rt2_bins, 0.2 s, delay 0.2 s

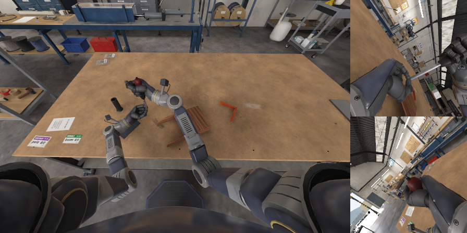R 504 226 343, -23 97 1, 97 23 8, 0, tips 35 65 102, 20 39 68, 5 37 68, -9 32 63, -22 31 61. L 521 153 168, 0 -98 20, -100 0 0, 0, tips 18 -41 106, 19 -53 108, 7 -45 63, -10 -43 56, -22 -41 51. Base. Head 0 55. Camera 106 1 699, 57 0 -82, 0 -100 0

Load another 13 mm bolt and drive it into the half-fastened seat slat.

0 128 127 130 128 128 128 255 128 128 128 128 128 128 128 128 128 128 128 128 128 127 128 128 128 128 128 128 128 255 128 128 128 128 128 128 128 128 128 128 128 128 128 128 128 128 128 128 128 128
